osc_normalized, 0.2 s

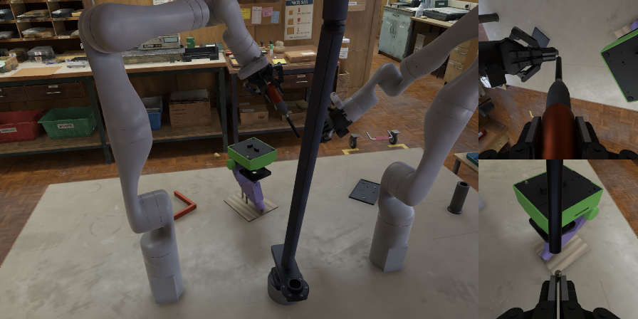R 366 -173 274, 13 73 -67, 98 -18 0, 2. L 382 -44 450, 22 -52 -82, 16 85 -50, 34. Camera -644 199 813, 86 -11 -50, -14 -99 -3

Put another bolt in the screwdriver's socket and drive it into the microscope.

[0.000, 0.000, 0.000, 0.000, 0.000, 0.000, 1.00, 0.001, -0.013, -0.011, 0.000, 0.000, 0.000, 1.00]
